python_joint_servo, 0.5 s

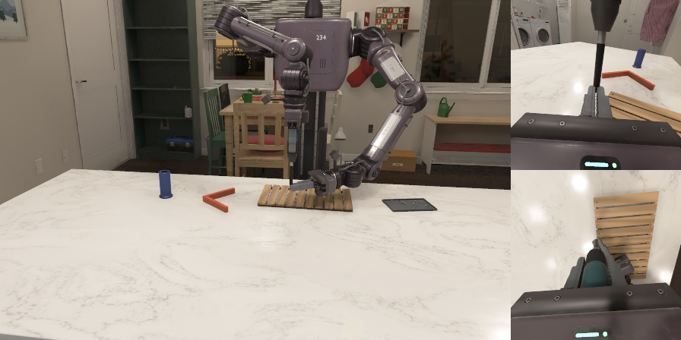R joints 104 10 -116 80 -69 17 70, 527 -36 971, 0 0 -100, -100 0 0, 33. L joints 51 28 -117 67 41 22 -109, 523 -28 836, 42 -90 -10, -91 -42 0, 2. Torso joints 781. Base. Camera 1741 43 1273, -94 -15 -30, -16 99 0
right.servo_j([1.821, 0.177, -2.033, 1.401, -1.199, 0.305, 1.225])
right.gripper.move(0.033)
left.servo_j([0.898, 0.488, -2.043, 1.173, 0.720, 0.388, -1.910])
left.gripper.move(0.002)
torso.move(0.781)
base.move(0.000, 0.000, 0.000)

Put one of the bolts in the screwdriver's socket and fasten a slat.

right.servo_j([1.823, 0.179, -2.032, 1.403, -1.199, 0.306, 1.226])
right.gripper.move(0.000)
left.servo_j([0.904, 0.491, -2.047, 1.181, 0.713, 0.381, -1.913])
left.gripper.move(0.015)
